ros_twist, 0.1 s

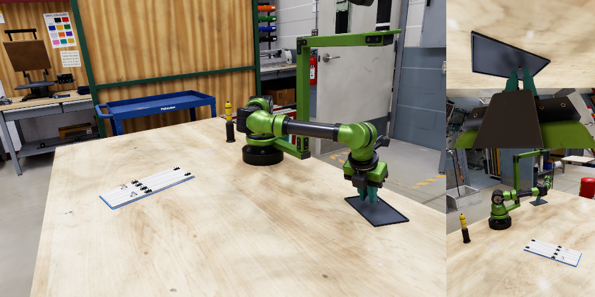R -35 490 36, -38 -13 -91, 33 -94 0, 14. Camera 621 1013 473, -38 -86 -33, -90 43 -8

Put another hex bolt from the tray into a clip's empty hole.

twist: {linear: {x: -0.002, y: -0.002, z: 0.001}, angular: {x: -0.22, y: 0.65, z: 0.00}}
gripper: {position: 0.014}
